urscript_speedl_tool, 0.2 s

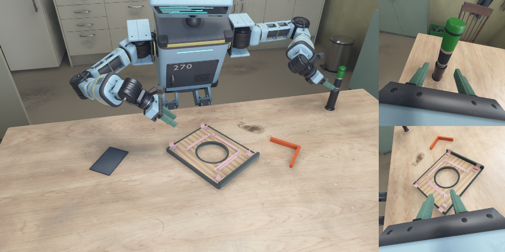R -72 695 961, 72 70 6, 9 0 -100, 40. L 670 728 1300, 84 54 7, 8 0 -100, 62. Base. Camera 876, -1 60 80, 100 1 0

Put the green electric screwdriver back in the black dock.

speedl(in_tool([0.000, 0.000, 0.000, 0.00, 0.00, 0.00]), a=5) # right
rq_move(162) # right
speedl(in_tool([-0.043, 0.003, -0.127, 0.00, 0.00, 0.00]), a=5) # left
rq_move(112) # left
set_base([0.000, 0.000, 0.00])
